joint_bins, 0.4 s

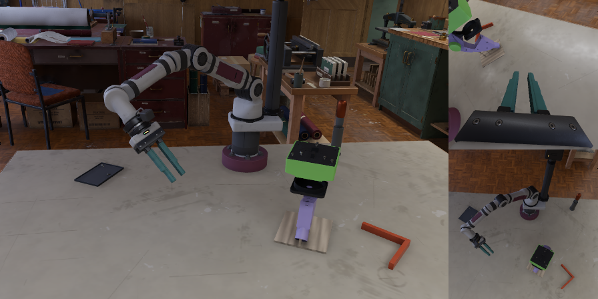R joints 50 57 54 10 105 61, 443 -267 188, 39 59 -71, 53 -77 -35, 19. Camera 1390 -289 674, -91 14 -40, 14 99 3

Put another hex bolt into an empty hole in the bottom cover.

152 126 139 118 100 167 77
